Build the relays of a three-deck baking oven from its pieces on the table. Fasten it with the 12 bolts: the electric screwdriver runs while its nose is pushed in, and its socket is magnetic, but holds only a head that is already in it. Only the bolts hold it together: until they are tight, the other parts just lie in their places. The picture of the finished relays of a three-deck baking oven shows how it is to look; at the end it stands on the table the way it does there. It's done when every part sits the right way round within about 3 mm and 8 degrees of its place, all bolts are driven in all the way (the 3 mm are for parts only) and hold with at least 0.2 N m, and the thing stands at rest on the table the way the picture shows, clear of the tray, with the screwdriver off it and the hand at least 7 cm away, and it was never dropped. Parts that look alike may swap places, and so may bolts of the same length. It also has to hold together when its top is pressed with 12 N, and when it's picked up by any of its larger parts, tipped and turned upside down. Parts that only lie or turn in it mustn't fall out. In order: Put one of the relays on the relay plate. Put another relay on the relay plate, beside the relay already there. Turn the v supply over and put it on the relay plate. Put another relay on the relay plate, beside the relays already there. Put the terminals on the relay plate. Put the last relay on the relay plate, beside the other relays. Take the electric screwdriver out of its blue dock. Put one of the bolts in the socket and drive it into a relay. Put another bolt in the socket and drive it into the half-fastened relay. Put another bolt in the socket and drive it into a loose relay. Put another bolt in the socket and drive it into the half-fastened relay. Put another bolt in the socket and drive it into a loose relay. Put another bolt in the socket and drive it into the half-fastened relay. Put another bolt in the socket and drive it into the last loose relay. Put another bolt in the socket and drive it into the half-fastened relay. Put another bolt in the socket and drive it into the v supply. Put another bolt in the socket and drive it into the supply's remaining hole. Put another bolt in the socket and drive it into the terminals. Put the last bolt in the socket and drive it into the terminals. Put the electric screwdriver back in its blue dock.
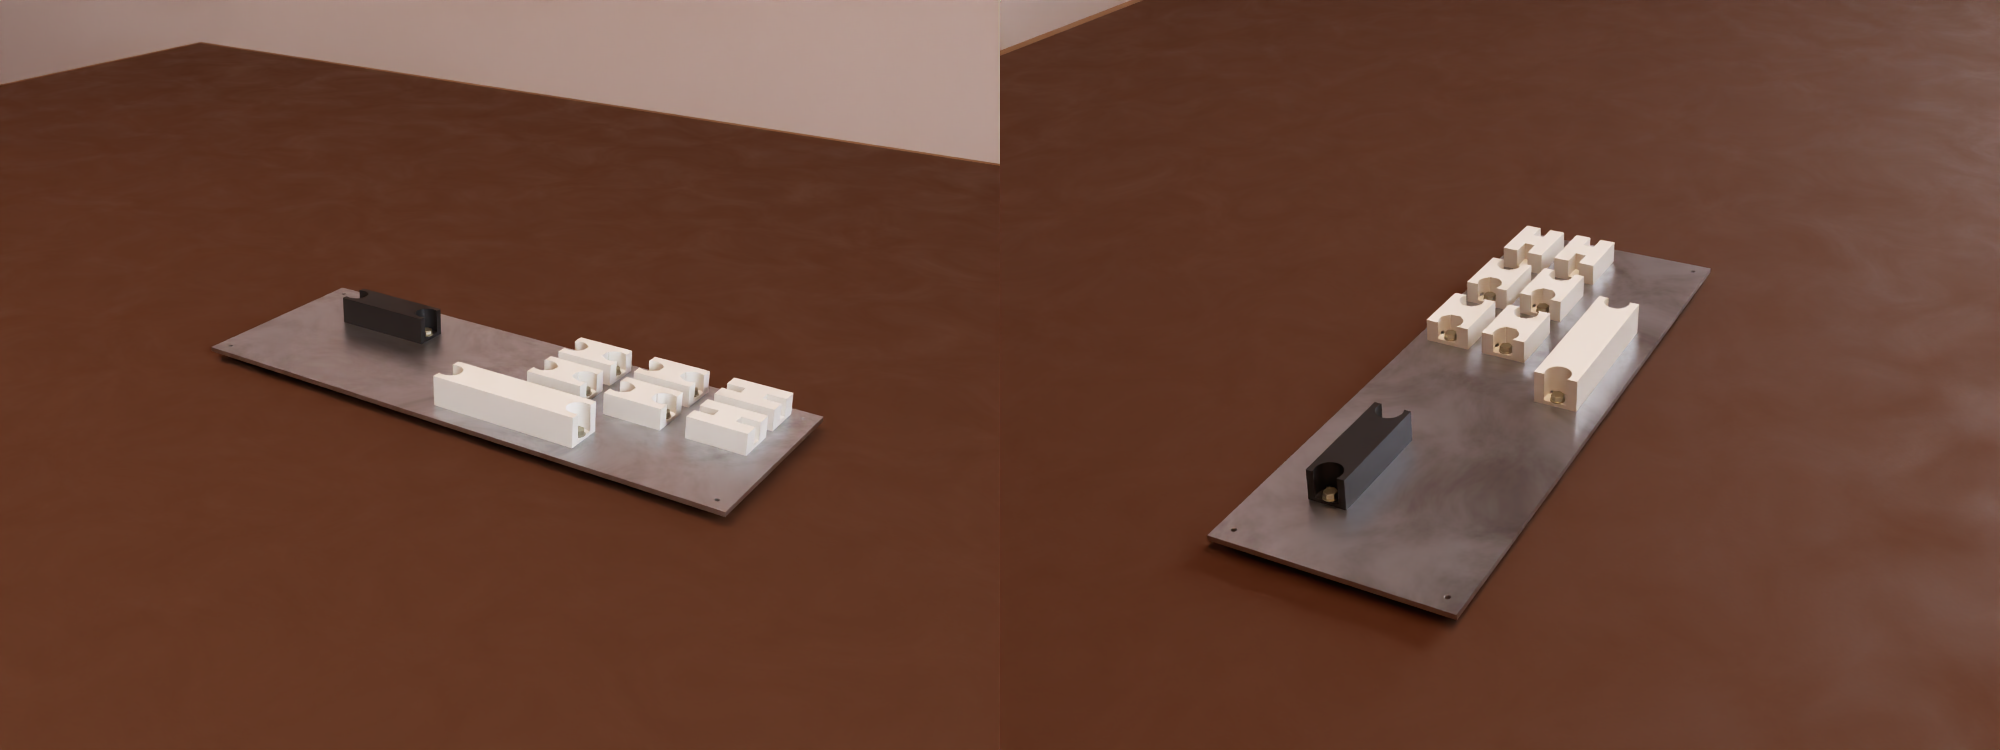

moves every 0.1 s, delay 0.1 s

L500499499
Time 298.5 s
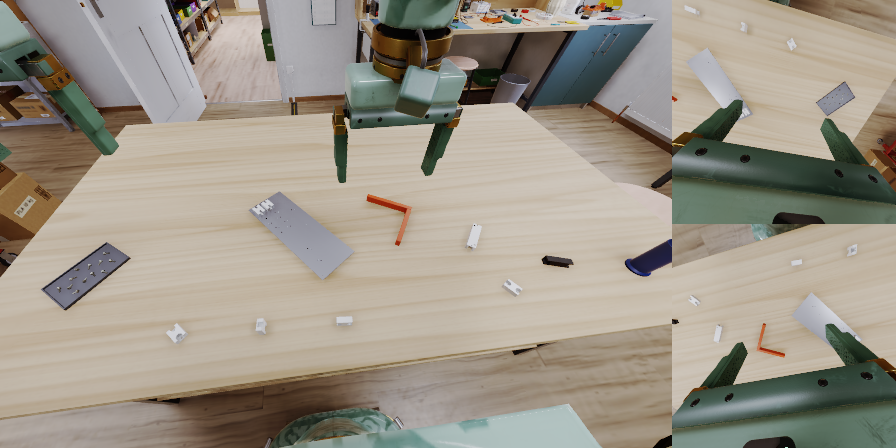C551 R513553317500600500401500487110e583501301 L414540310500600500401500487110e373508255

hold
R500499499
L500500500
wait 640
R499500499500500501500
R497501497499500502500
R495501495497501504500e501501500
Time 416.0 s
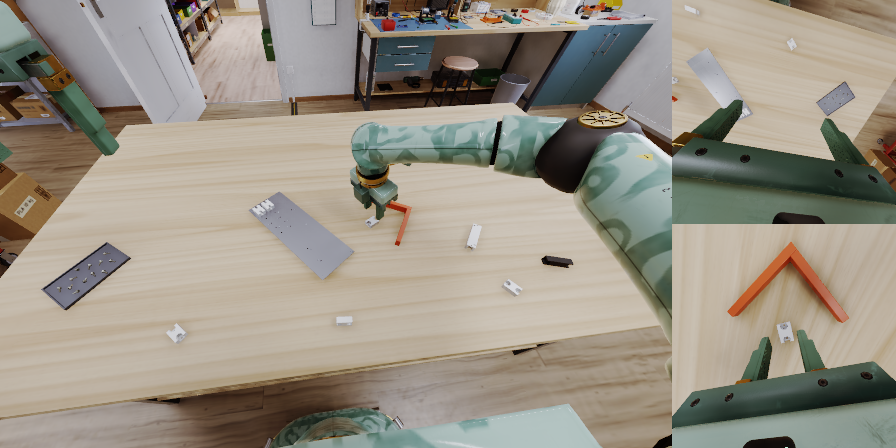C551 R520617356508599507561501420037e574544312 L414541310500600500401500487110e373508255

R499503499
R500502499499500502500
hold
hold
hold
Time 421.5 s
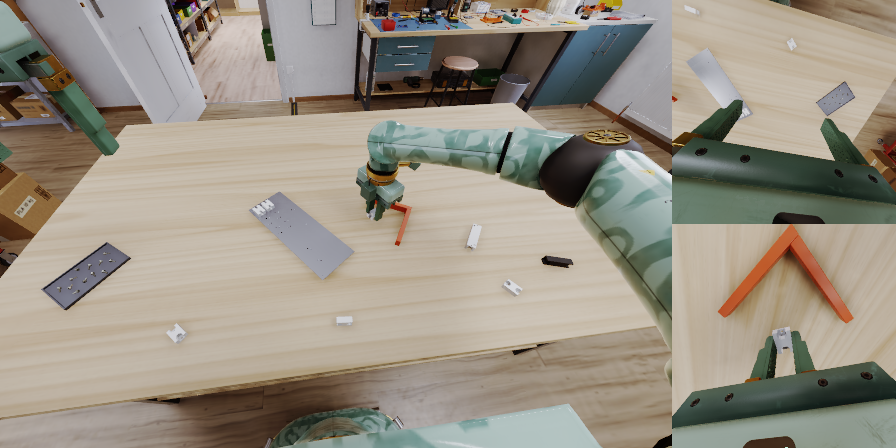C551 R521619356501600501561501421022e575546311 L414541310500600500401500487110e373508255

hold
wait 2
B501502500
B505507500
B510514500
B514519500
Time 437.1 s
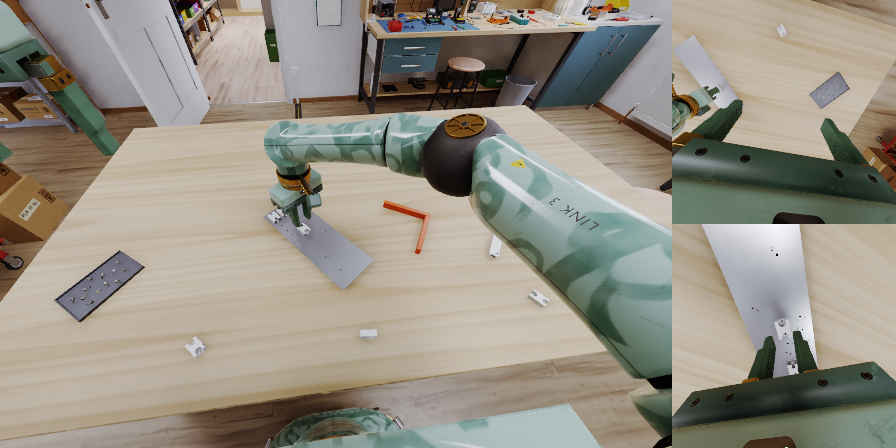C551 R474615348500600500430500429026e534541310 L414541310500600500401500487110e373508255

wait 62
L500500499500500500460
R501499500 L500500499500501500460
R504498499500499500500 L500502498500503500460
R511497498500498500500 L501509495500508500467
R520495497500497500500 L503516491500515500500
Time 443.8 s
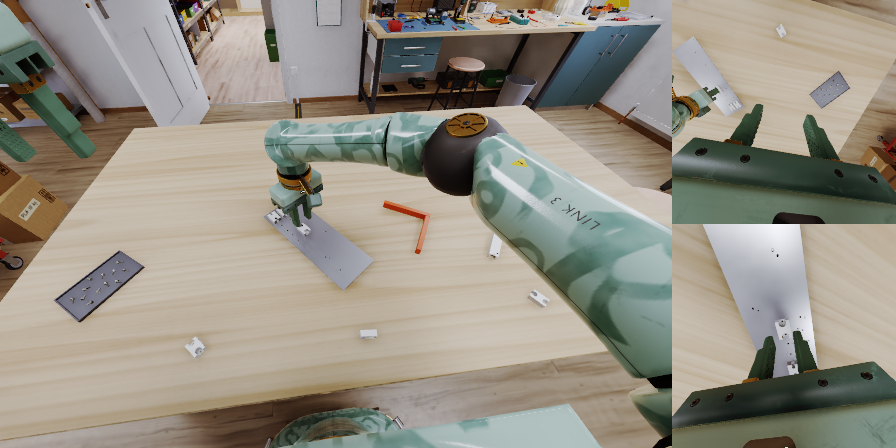C551 R475615347500600500431500428026e536540311 L414542310500600500400500491042e372510255

R531493496500495500500 L506525487500524500500
R541491495500493500500 L508533483500532500500
R547489494500492500500 L509540481500539500500
R550487494500491499500 L510544480500543500500
R552486493499490499500e551485497 L510547479500545500500
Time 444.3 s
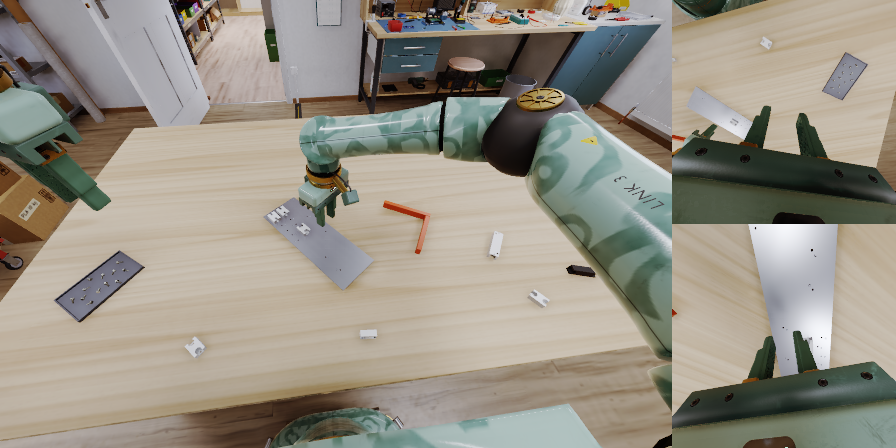C551 R495611345500600501440500420026e560534314 L417559302500600500411500545037e367523253

R554486492499490499500 L509548479500546500500
R554487491499490499500 L509548478500547500500
R554487491499490500500 L509548477500547500500
R553487491499490500500 L510548478500547500500
R551487492500490499500 L510546479500545500500
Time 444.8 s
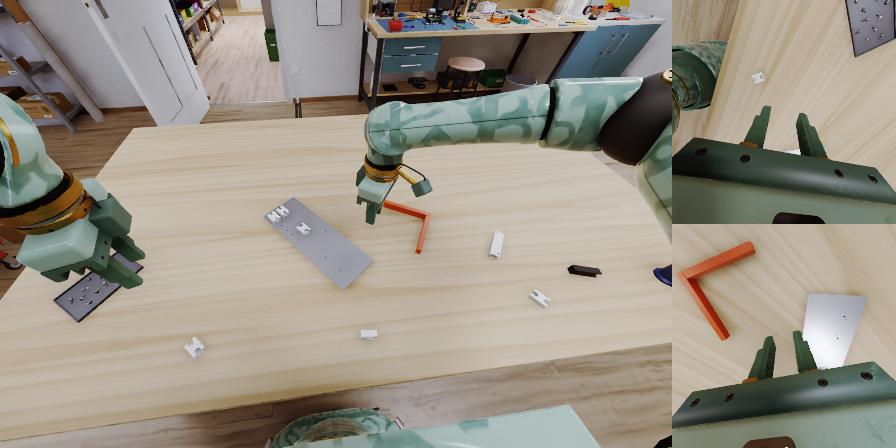C551 R520604341500600500454500411026e583529310 L422582291500600500468500595037e364537249

R552488491500490499500 L510545479499544500500
R553489490499490499500 L509544479500541500500
R552490490499491499500 L509541482500533499500
R550491490500492499500 L507537485500525499500
R547494491500493500500e531500470 L505529488500517500500
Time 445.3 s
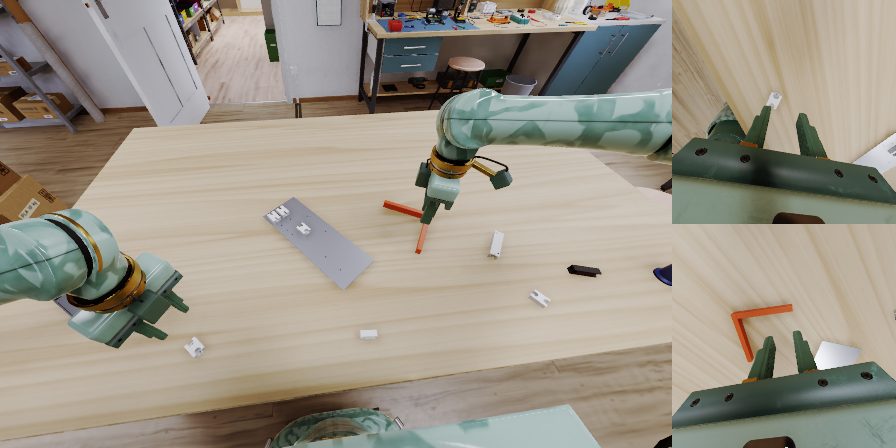C551 R550598336501600501472501404026e610529293 L427609280500600499547501588037e365554244

R542497493499495500500 L504520490501509500500
R533501495499497499500 L502512494
R523505496 L501507496500501500500
R512504498
R505501499500500500500 L500500499
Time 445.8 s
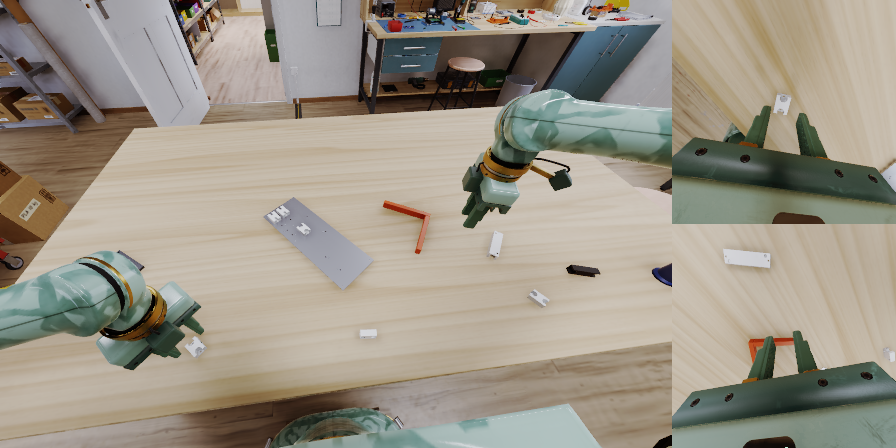C551 R567598334501600500478500402026e619530284 L429617277500600500558500582037e365557243

hold
R500500500
R500500500
hold
hold
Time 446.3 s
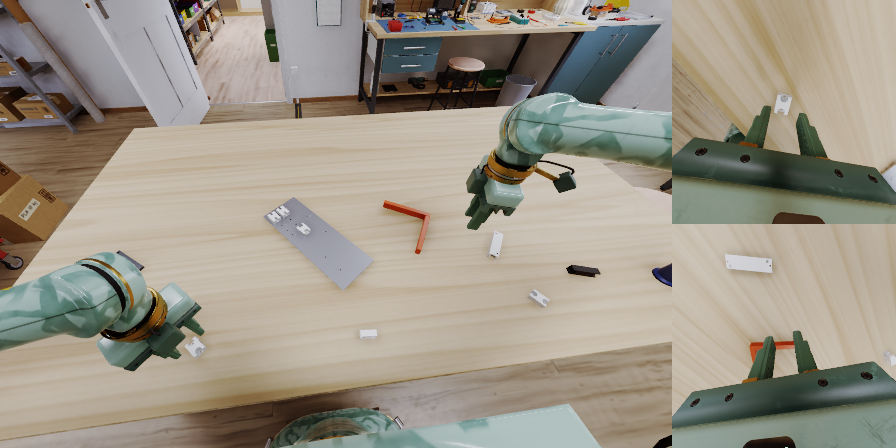C551 R569598334501600500478500402026e619531283 L429618277500600500558500582037e365557243

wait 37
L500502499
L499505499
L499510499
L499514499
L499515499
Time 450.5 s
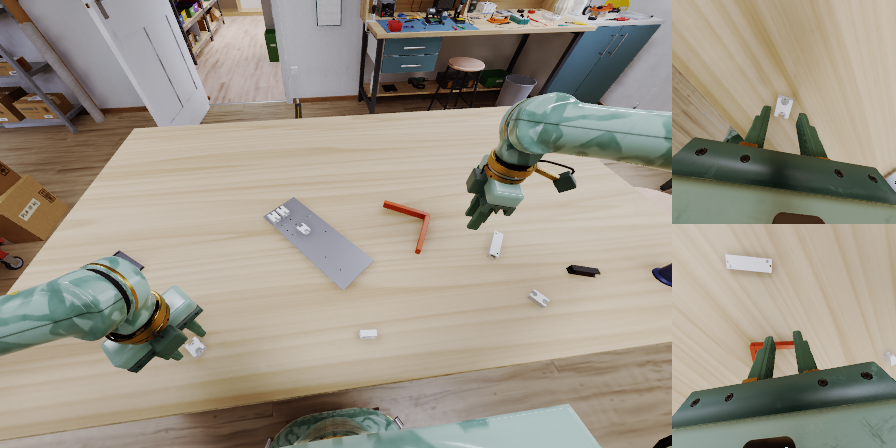C551 R569598334501600500478500402026e619531283 L428622276500600499558501582037e365559242

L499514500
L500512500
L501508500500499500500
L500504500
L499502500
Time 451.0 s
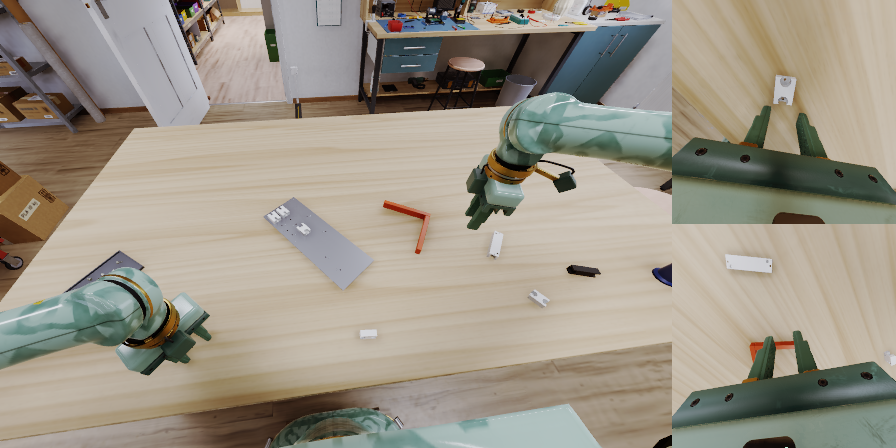C551 R569598334501600500478500402026e619531283 L428627277500600499557501582037e366561242

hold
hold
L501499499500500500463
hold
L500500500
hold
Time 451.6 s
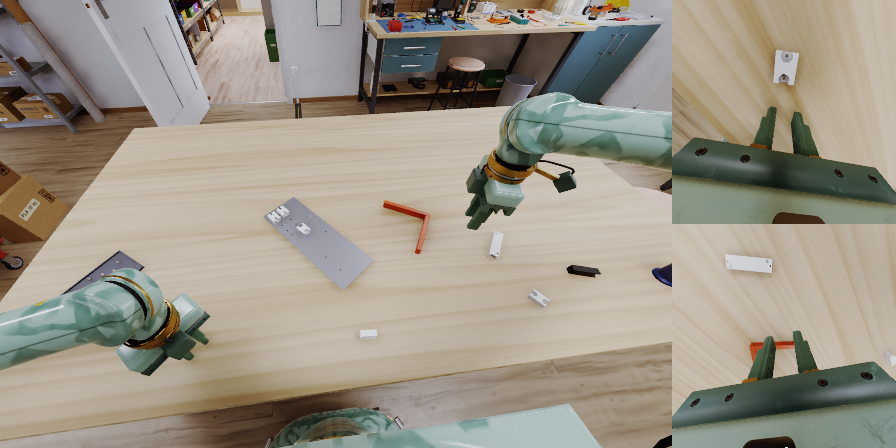C551 R569598334501600500478500402026e619531283 L428628276500600499557501582007e366561242

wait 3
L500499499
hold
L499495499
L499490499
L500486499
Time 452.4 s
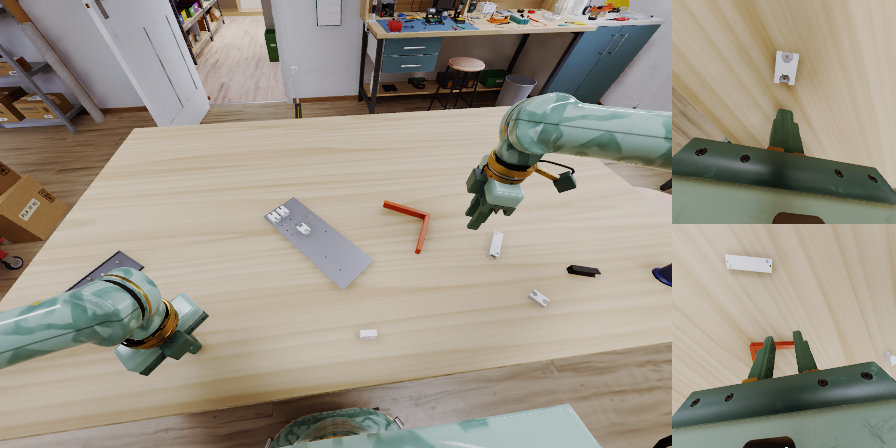C551 R569598334501600500478500402026e619531283 L428626276500600499557501582000e366561241

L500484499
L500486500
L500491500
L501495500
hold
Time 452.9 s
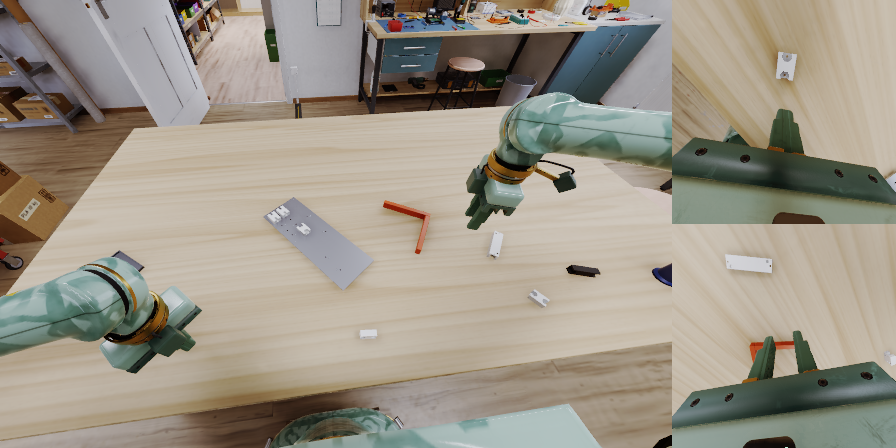C551 R569598334501600500478500402026e619531283 L428620276500600499557501582000e365558242

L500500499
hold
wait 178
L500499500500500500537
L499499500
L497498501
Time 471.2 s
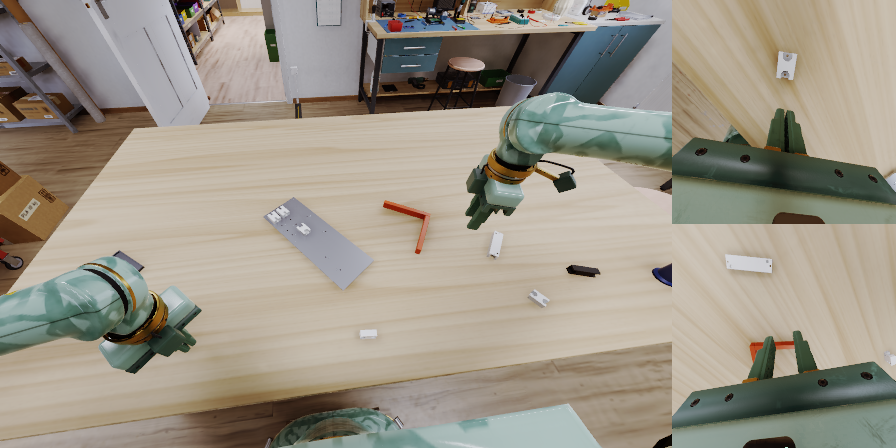C551 R569598334501600500478500402026e619531283 L428620276500600499557501582033e365558242

L494496503500499500500
L489494506500498500500
L482493508500496500500
L477494510501495500500
L475496511501495500500
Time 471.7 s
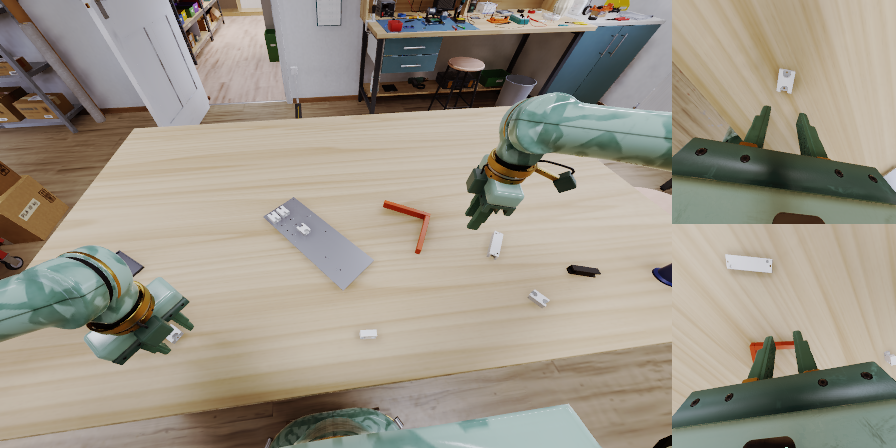C551 R569598334501600500478500402026e619531283 L422617279500600499553501585037e363555239

L476499511500496500500
L480501509500497500500
L486503506500498500500
L492503503
L497502501
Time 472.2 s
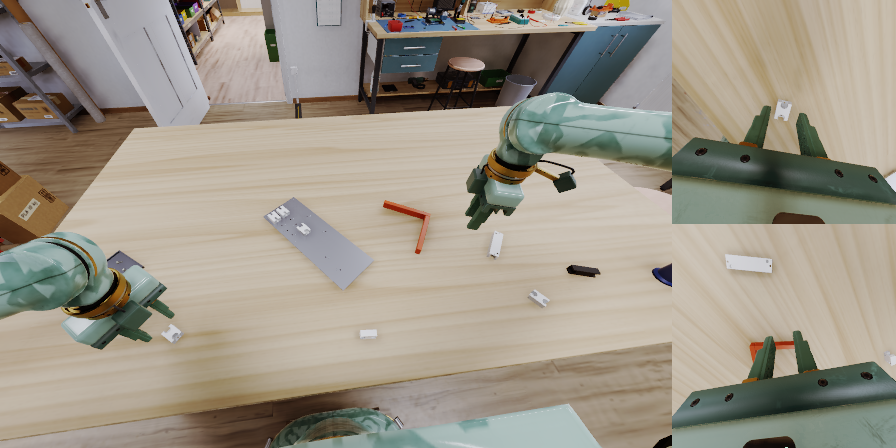C551 R569598334501600500478500402026e619531283 L412618284500600499548500588037e361550234

hold
hold
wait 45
L501502499
L502504498
L505510496
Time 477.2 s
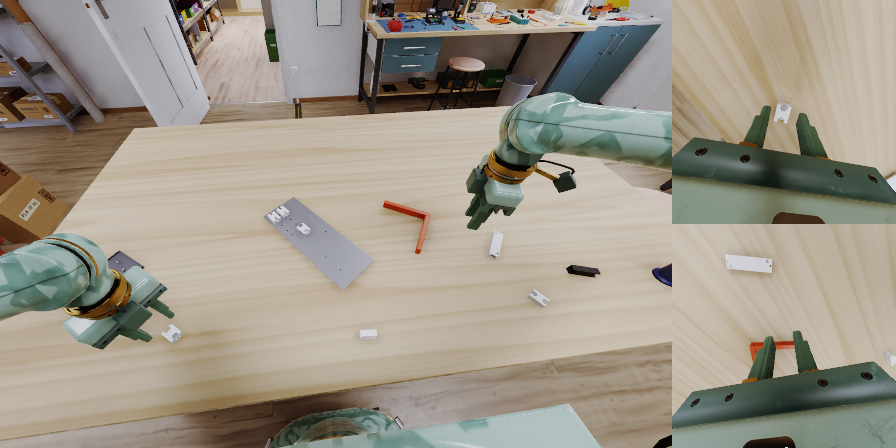C551 R569598334501600500478500402026e619531283 L412619284500600500548500588037e361551234

L508514494
L507515496
L504514498
L501511499
L500506499
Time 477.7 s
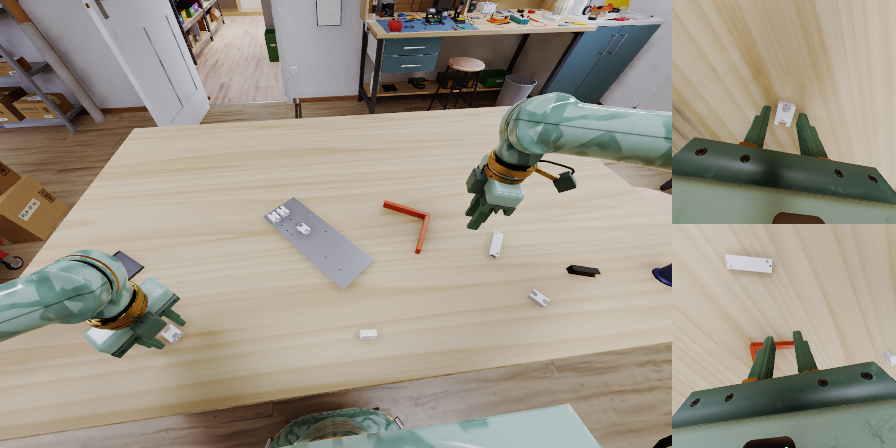C551 R569598334501600500478500402026e619531283 L414626282500600499548501588037e362554235

L500503500
L500502500
hold
hold
L500499500500500500463
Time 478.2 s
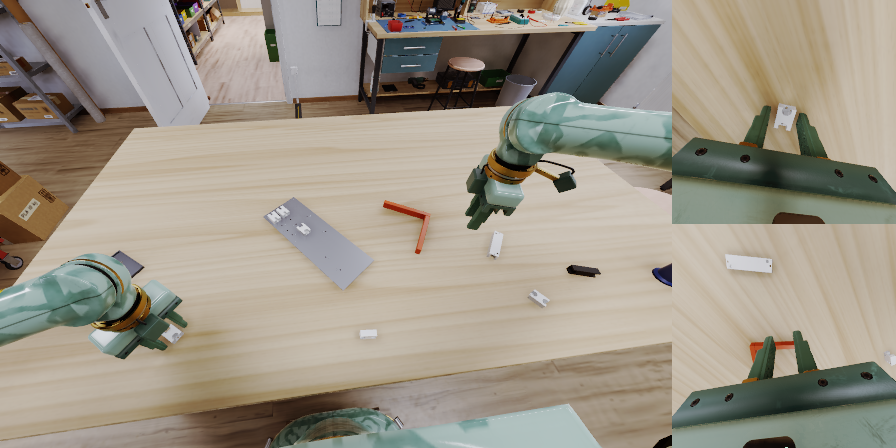C551 R569598334501600500478500402026e619531283 L414628282500600499548500588037e363555235

hold
hold
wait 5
L499498499
L499494499
L500489499
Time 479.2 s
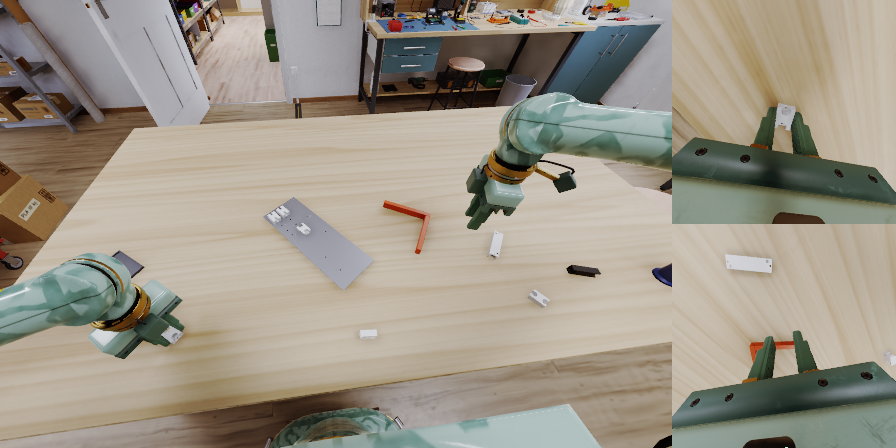C551 R569598334501600500478500402026e619531283 L414627282500600499548501588022e362555234

L500485499
L500484499
L500488500
L500492500
hold
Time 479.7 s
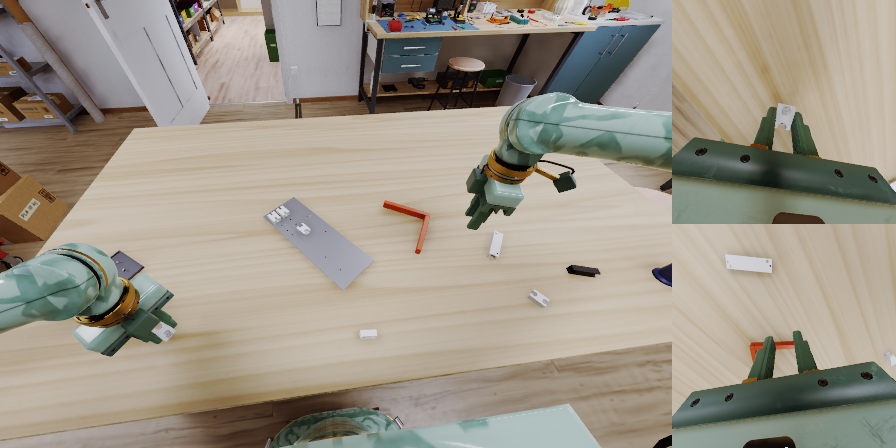C551 R569598334501600500478500402026e619531283 L414621282500600500548500588022e362552234

hold
hold
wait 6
L501499500500499500500
L502499502500497500500
L504498506500492500500
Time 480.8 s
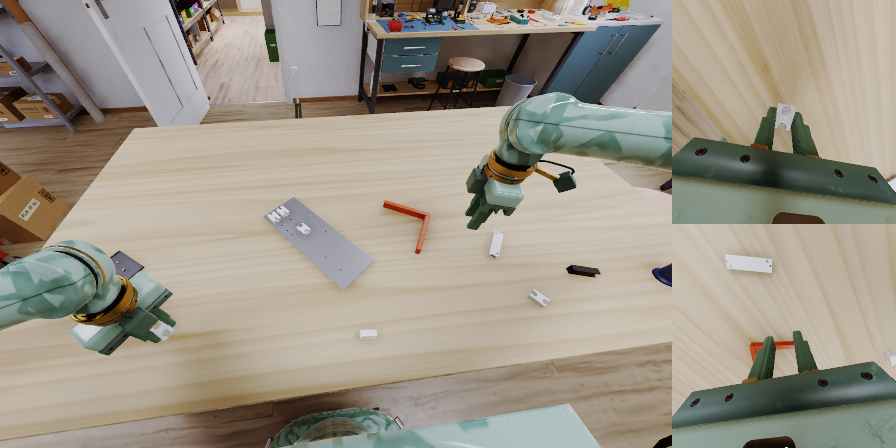C551 R569598334501600500478500402026e619531283 L414620282500600499547501588022e362552235

L507498511500487500500
L512497517500478500500
L517497522500470500500
L521496528501463500500
L524497532501458500500
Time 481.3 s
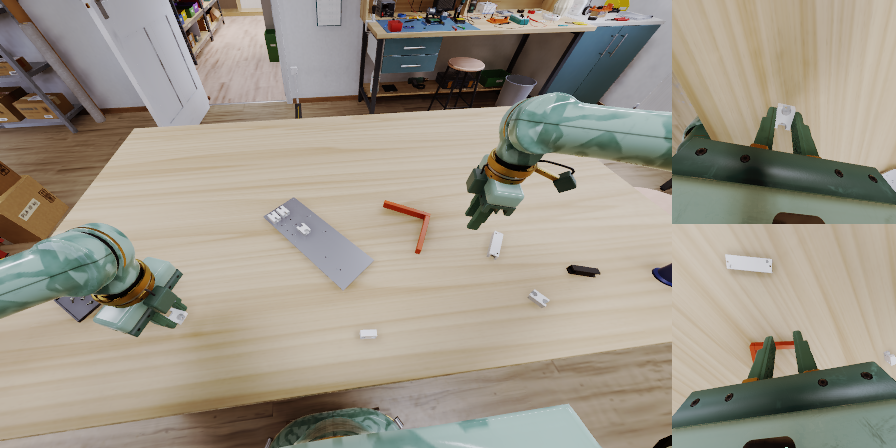C551 R569598334501600500478500402026e619531283 L420619291500600499510501599022e366557246

L525496534500455500500
L525495534500454500500
L524495533500455500500
L523496533501455500500
L522496533501454500500
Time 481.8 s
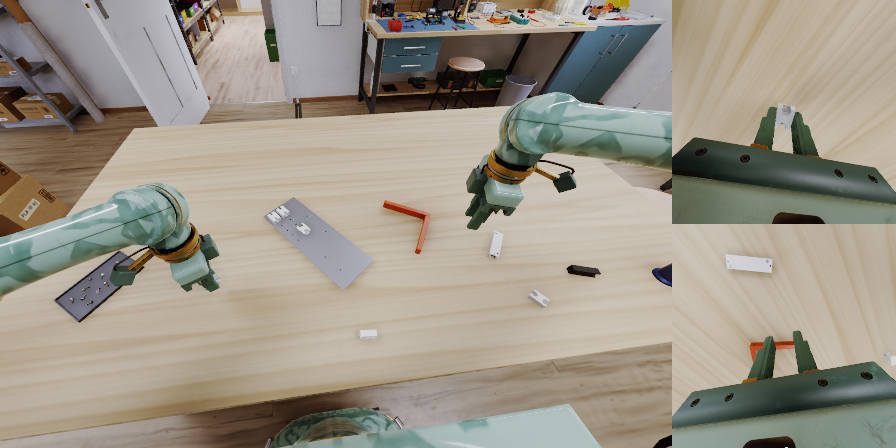C551 R569598334501600500478500402026e619530283 L433617309500600499433501575022e378558266

L521497531501454500500
L522497530501455500500
L523498530500455500500
L524498531501455499500
L524497531501455500500
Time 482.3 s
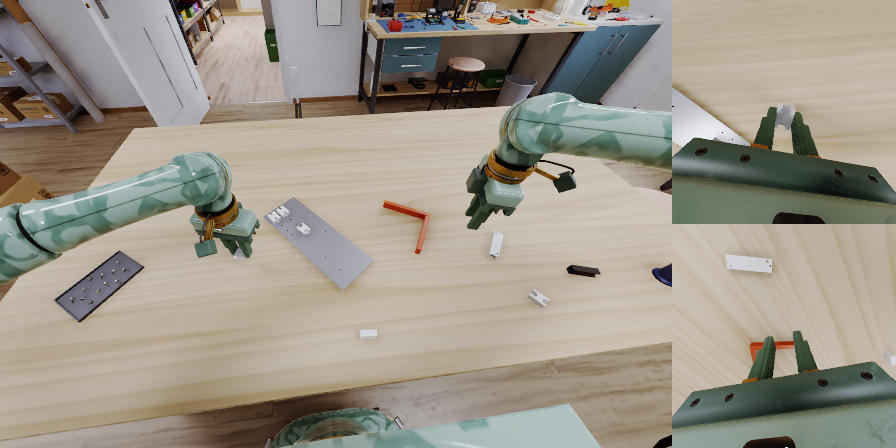C551 R569598334501600500478500402026e619531283 L445615327500600499400500499022e392555281

L524498531501458500500
L523501532501462500500
L521506530501469500500
L519509527501477499500
L514510521502486499500
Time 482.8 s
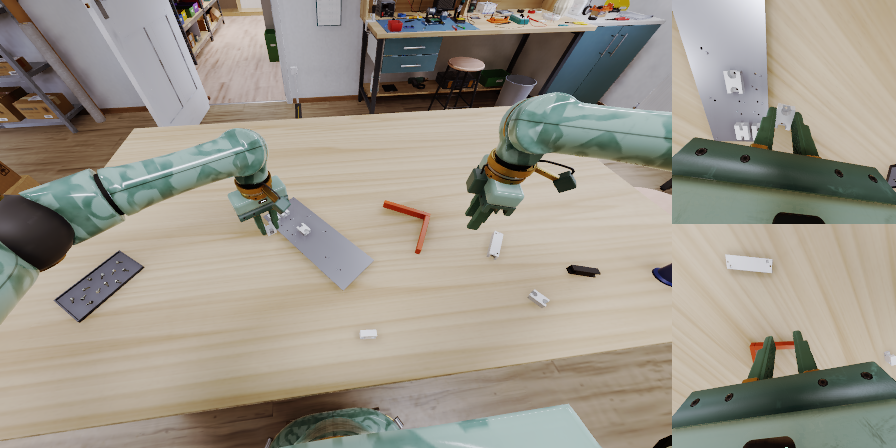C551 R569598334501600500478500402026e619530283 L457617343500600499423499436022e410554292

L510510515501493500500
L506508509501497500500
L503505504
L500502500
hold
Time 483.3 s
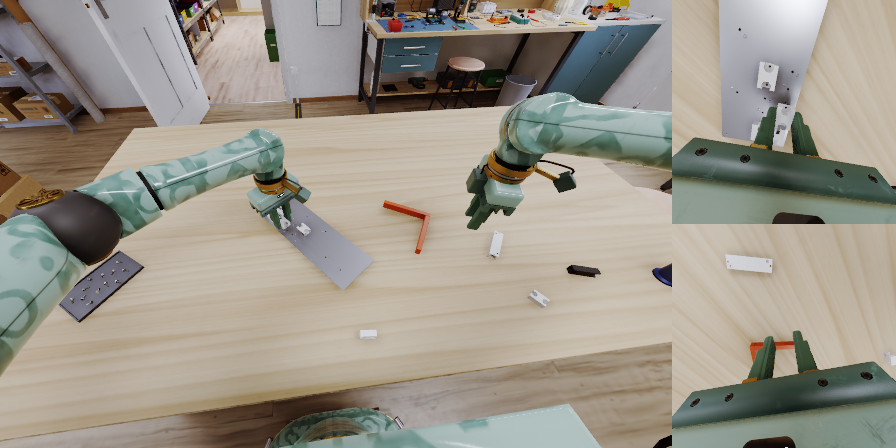C551 R569598334501600500478500402026e619531283 L461621349500600500430500428022e416556293

hold
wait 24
L500500500
hold
L500501501500499500500
L499505501
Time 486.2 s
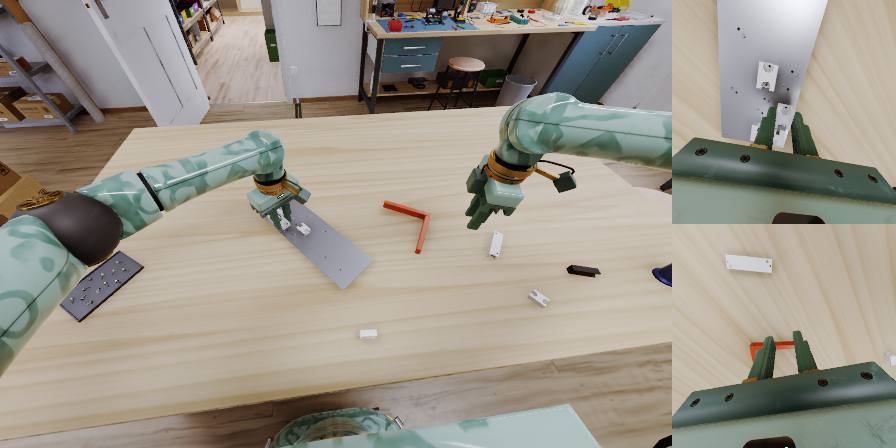C551 R569598334501600500478500402026e619531283 L461621350500600500430500428022e417556293

L499508501
L500508501
L501507500
L501505499
L500503499
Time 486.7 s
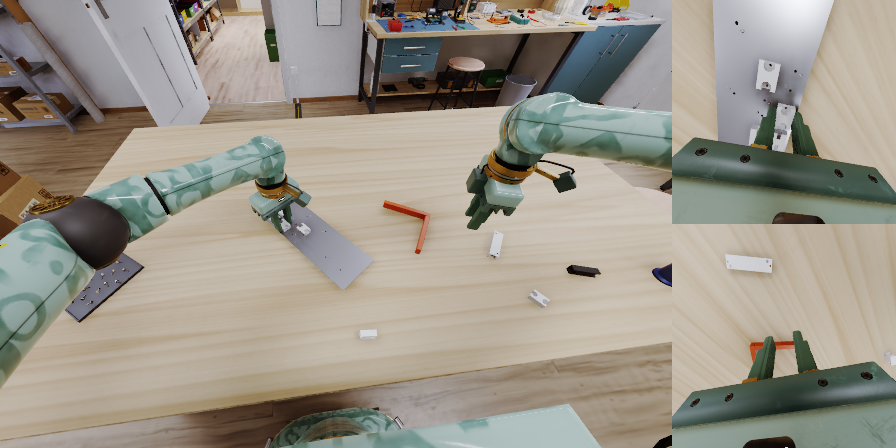C551 R569598334501600500478500402026e619531283 L461625350500600500431500428022e418558293

L500502500
L500502500
hold
L500503499
hold
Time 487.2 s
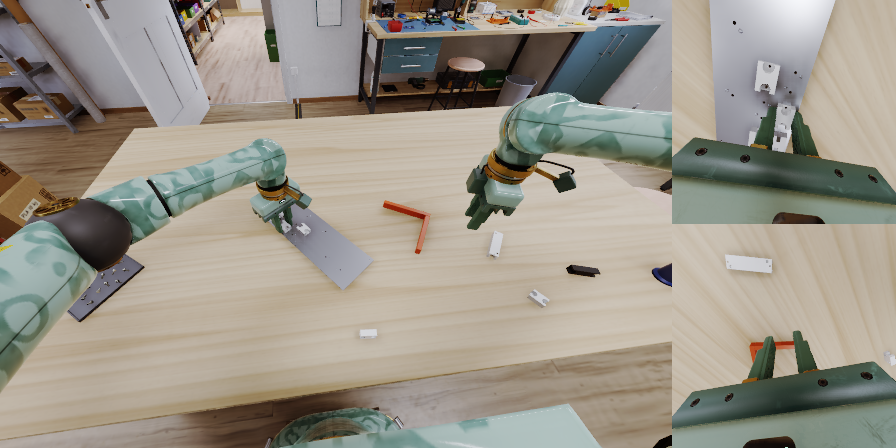C551 R569598334501600500478500402026e619531283 L461626350500600500431500428022e418558293

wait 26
L500502500
L500501500500500500515
L500501500500500500504
hold
hold
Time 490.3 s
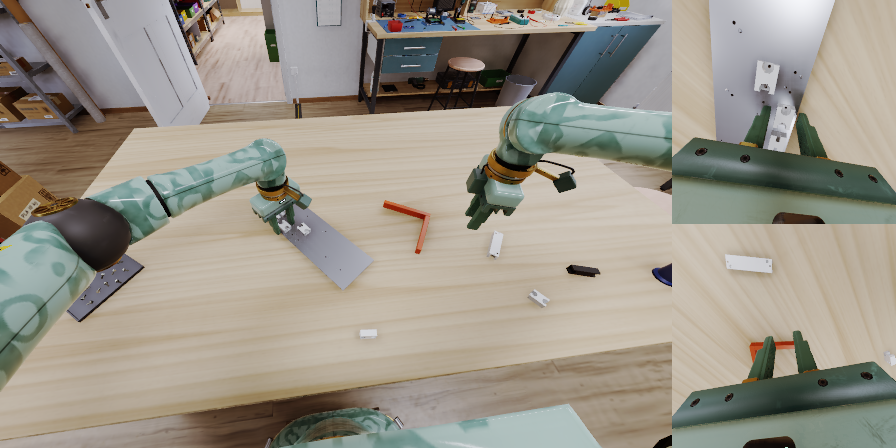C551 R569598334501600500478500402026e619531283 L461626350500600500431501428026e418558293

L500501499
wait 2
L500500499
L500498500
L500494500
L499489500
L499483499
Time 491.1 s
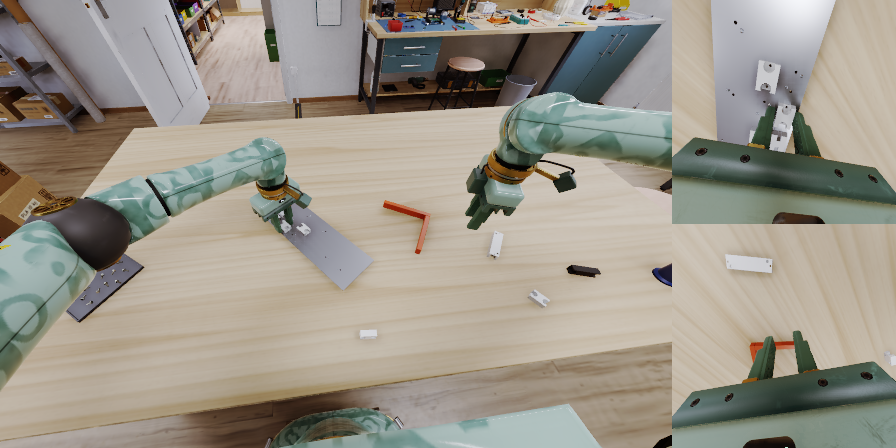C551 R569598334501600500478500402026e619530283 L461624350500600500431500428026e417557293

L500478499
L500479499
L500486499
hold
L500498500
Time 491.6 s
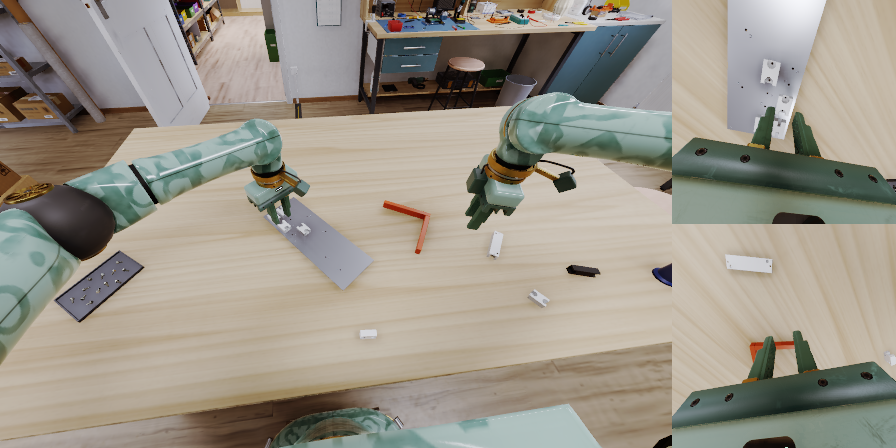C551 R569598334501600500478500402026e619531283 L461616350500600501431500428026e415553294

hold
L500499499
hold
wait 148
R501500499500500500540
R502501499500501500540
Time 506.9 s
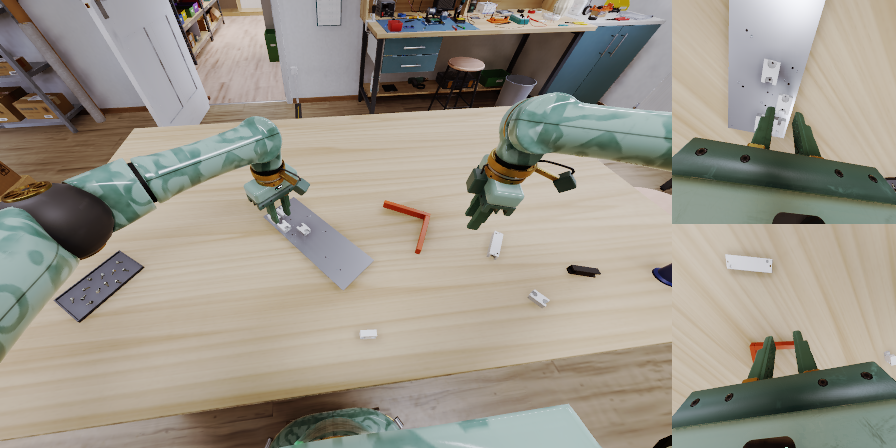C551 R569598334501600500478500402026e619531283 L461615350500600500431500428026e415553294

R505503500501502503540
R509506501502503506537
R516510502503505512500
R523515503505508518500
R530518505508510524500
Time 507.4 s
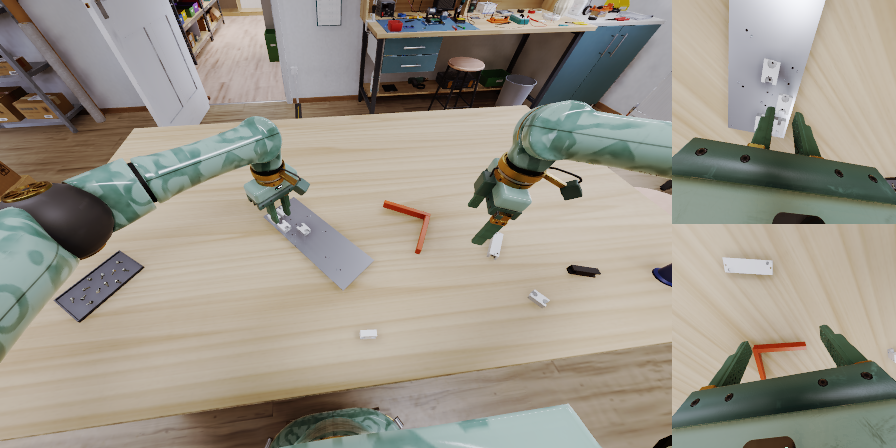C551 R574602335488599503472500404095e626535274 L461615350500600500431500428026e416553294

R535520507511511529500
R538519508513512530500
R537517507513511526500
R532515505512510520500
R525513502509507514500
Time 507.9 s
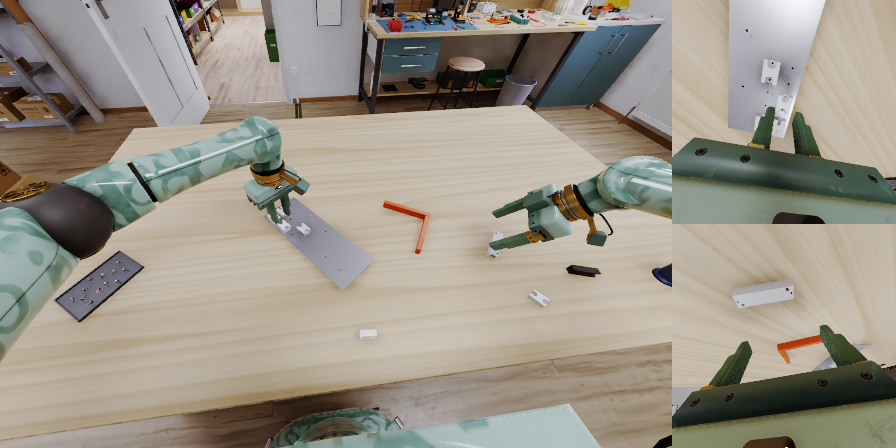C551 R592612338446580527454500411095e632540257 L461615350500600500431500428026e415553294

R516510501506504508500
R508505500
R503502500501501501500
hold
R500500499
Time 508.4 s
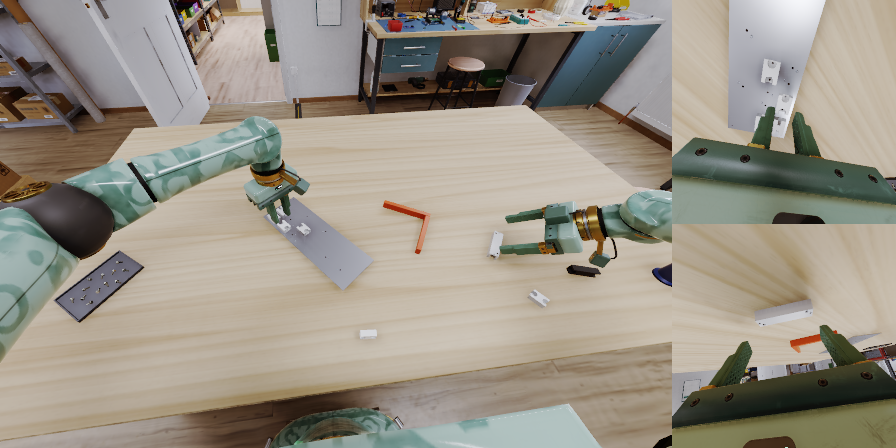C551 R599616339440572536450501414095e632541256 L461615350500600500431500428026e415553294

R500500499
hold
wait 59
R499501499
R498504499
R497509498500501500500
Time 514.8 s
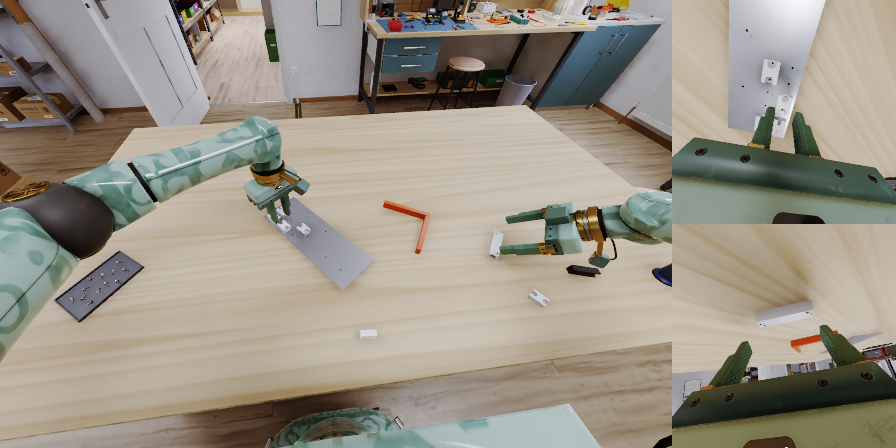C551 R598617338440572536450501414095e632541256 L461615350500600500431500428026e415553294

R497513498
R497514499
R499514499
R500511499
R500508499
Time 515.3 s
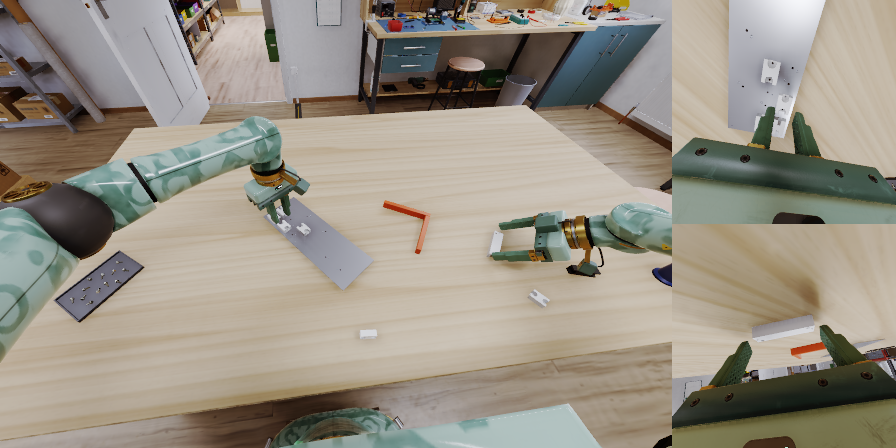C551 R597624338440572536449501414095e631543259 L461615350500600500431500428026e415553294

R500504499
R500502499
R500501499
hold
hold
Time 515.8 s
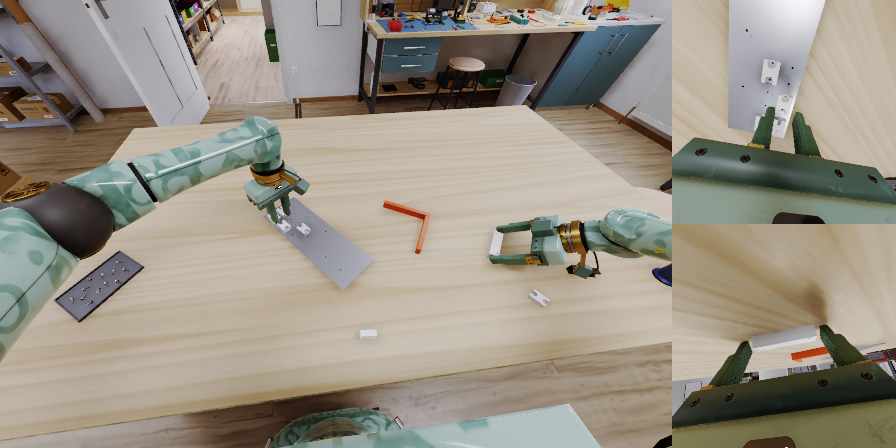C551 R597626338440572536449501414095e631543260 L461615350500600500431500428026e415553294

R500499499500500500460
R500499499500500500460
R500499500500500500460
R500499500500500500490
R500499500500500500490
